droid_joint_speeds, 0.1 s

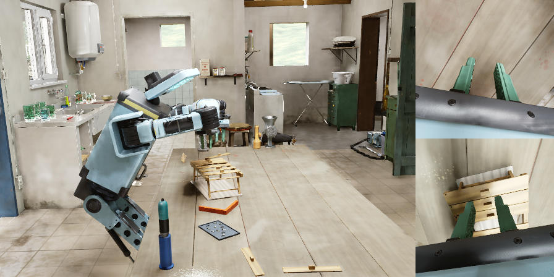R joints 130 2 -88 98 -80 90 -9, 392 78 949, -1 0 -100, 96 28 0, 32. L joints 108 69 -68 107 -79 92 -30, 476 345 928, 0 -26 -97, -93 -36 10, 32. Torso joints 361. Base. Camera 382 -1989 1416, 1 98 -20, 100 -2 -3

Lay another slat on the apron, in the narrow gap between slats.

[0.02, -0.01, 0.03, -0.02, 0.03, 0.03, 0.00, 0.71, -0.16, 0.26, -0.01, -0.28, -0.15, -0.03, -0.36, 0.71, 0.000, 0.000, 0.000, 0.00]
